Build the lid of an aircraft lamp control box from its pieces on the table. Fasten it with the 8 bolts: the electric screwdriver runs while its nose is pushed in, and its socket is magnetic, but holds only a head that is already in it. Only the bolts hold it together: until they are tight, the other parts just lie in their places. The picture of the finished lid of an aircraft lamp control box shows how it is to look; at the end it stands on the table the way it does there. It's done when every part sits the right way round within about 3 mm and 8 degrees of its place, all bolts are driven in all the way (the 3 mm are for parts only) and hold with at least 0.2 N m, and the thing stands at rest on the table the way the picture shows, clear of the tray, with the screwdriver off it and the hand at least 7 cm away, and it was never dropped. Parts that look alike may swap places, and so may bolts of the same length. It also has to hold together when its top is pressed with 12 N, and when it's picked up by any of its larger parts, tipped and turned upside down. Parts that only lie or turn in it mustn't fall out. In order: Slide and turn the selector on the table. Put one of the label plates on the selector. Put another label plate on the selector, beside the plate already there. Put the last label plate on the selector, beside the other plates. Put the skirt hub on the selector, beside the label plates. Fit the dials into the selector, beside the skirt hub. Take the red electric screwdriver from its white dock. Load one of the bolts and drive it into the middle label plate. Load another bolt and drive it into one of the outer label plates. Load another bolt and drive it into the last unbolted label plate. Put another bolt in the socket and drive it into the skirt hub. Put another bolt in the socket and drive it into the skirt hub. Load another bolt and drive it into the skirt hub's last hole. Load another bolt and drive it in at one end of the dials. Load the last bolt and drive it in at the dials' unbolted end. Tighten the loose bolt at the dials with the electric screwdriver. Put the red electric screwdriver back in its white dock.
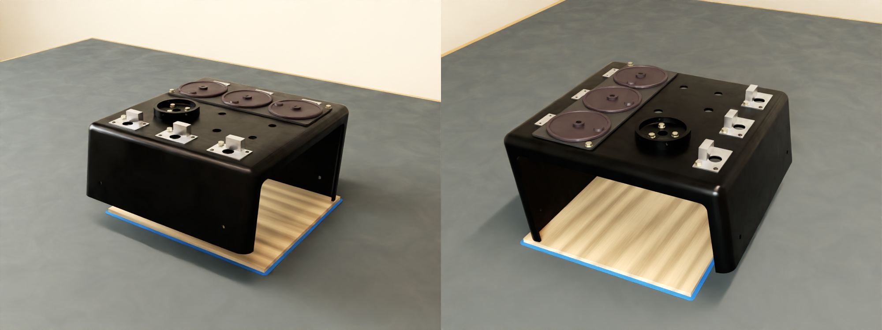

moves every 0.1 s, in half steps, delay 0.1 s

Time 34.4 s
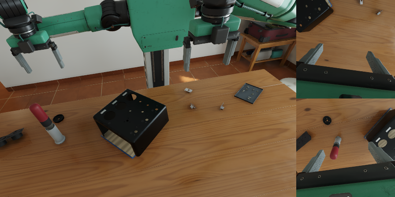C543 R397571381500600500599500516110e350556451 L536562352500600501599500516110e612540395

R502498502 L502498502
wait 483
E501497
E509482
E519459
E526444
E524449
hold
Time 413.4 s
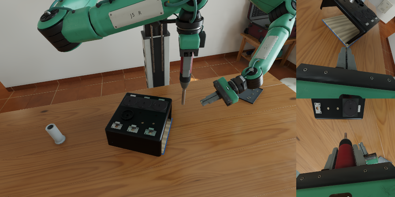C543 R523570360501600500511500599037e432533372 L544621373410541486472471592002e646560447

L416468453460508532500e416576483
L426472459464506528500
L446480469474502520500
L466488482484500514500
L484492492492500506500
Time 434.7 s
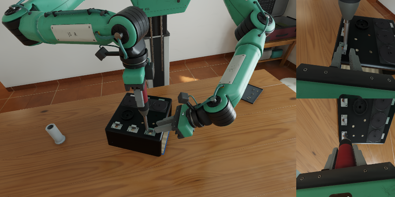C543 R487581340502600500511500599036e402530382 L496612338417552519528510596019e591556402

hold
hold
hold
hold
hold
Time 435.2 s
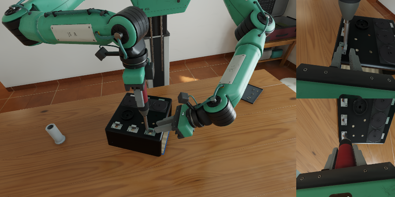C543 R487581340502600500511500599036e402530382 L496612338417552519528510596019e591556402

hold
R498502504
R498500504
R498494504
R498492504
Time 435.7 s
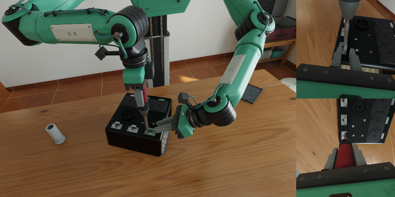C543 R487580340502600500511500599036e402530382 L496612338417552519528510595019e591556402

R498492504
R502488502
hold
hold
R500496504
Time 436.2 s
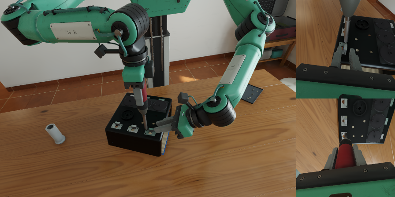C543 R487579340501600500511500599036e403530381 L496612338417552519528510595019e592556402

hold
hold
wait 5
R504496504
hold
R502498502
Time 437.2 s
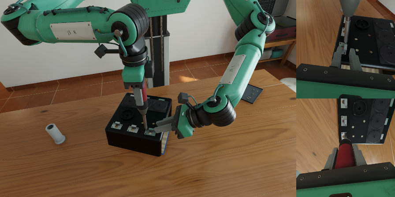C543 R487579340501600500511500599036e402530381 L496612338417552519528510596019e592556402

R502502502
R502504502
R502504502
R502502502
R502500504
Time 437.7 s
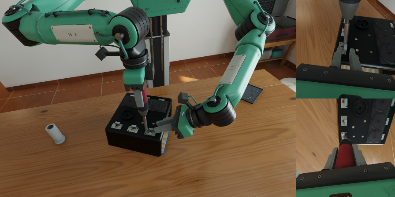C543 R487581340501600500511500599036e403530382 L496612338417552519528510596019e592556402

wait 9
R502498504
R502500504
hold
R502504504
R502506504
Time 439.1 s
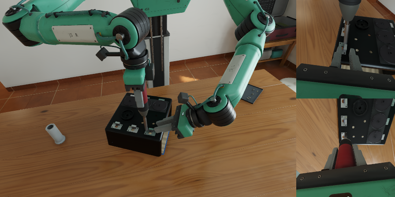C543 R487581340501600500511500599036e403531382 L496612338417552519528510595019e592556402

R500508504
hold
R502506502
R502506502
R502506504
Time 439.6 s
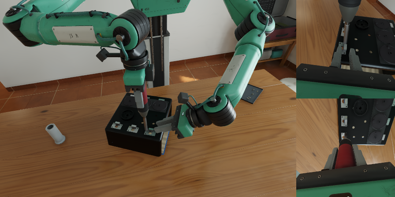C543 R487582340501600499511501599036e403531382 L496612338417552519528510595019e591556402

hold
R500506506
hold
hold
hold
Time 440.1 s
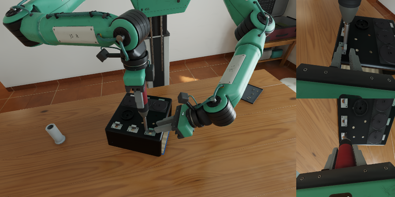C543 R487582340501600499511501599036e403531382 L496612338417552519528510595019e591556402

R502506504
hold
R502502504
R502498504
R502496504
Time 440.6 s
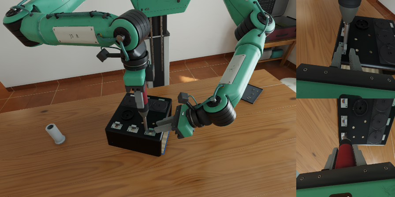C543 R487582340501600499511501599036e403531382 L496612338417552519528510595019e591556402

hold
hold
R502500504
hold
hold
hold
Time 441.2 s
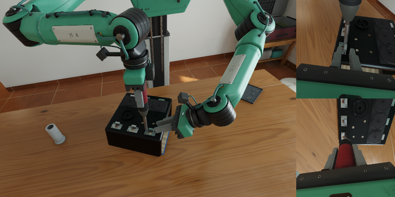C543 R487581340501600499511501599036e403531382 L496612338417552519528510595019e591556402

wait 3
R502498504
R502496504
R502494504
R500492502
R500494502
R502498502
hold
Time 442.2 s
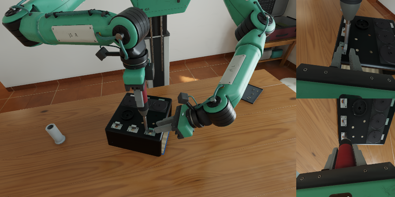C543 R487581340501600500511500599036e403531382 L496612338417552519528510596019e592556402

R502498504
hold
hold
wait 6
R502500502
hold
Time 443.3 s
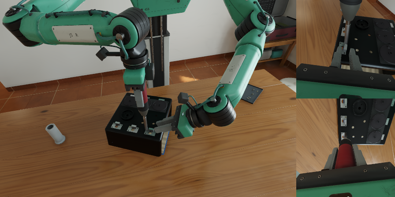C543 R487581341501600500511500599036e403531382 L496612338417552519528510596019e592556402

R502502502
R502506502
R502508502
R502508502
hold
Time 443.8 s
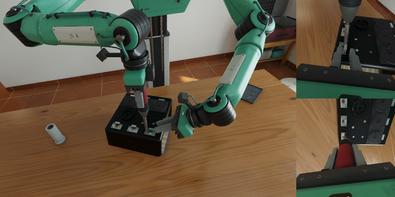C543 R487582340501600500511500599036e403531382 L496612338417552519528510595019e591556402

R502506504
hold
hold
R500506504
hold
